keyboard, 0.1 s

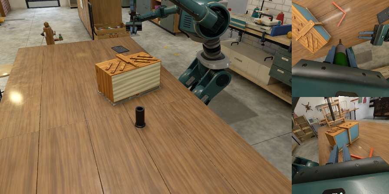R -81 390 1428, 2 16 -99, -100 1 -1, 14. L -72 216 1305, -1 100 0, 24 0 97, 31. Base. Camera 1373, 0 53 85, 100 0 0

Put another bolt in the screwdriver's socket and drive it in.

R> a8 f10 w16 i4 e1 l3 x3 L> d1 f3 s18 x30
